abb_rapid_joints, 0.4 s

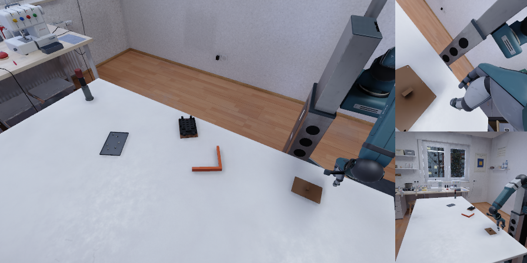R joints 97 53 90 75 168, -2 -420 68, 13 1 -99, -4 100 0, 18, tips 15 23 125, 15 71 125, 7 43 75. Torso joints 641. Base. Camera -307 -1072 780, -30 64 -71, 90 44 2
MoveAbsJ [97.3,53.3,89.5,74.7,168.2], vmax, fine, tool0;
g_MoveTo 18.5;
Set_thumb [14.8,23.3,124.7];
Set_index [14.8,70.5,125.2];
Set_middle [6.6,43.1,74.6];
Set_torso [640.8];
Set_base [0.0,0.0,0.0];

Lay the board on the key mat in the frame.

MoveAbsJ [96.5,53.0,90.0,74.4,168.6], vmax, fine, tool0;
g_MoveTo 18.6;
Set_thumb [15.0,23.2,124.7];
Set_index [14.6,70.6,125.2];
Set_middle [6.6,43.2,74.1];
Set_base [-40.0,0.8,-2.4];
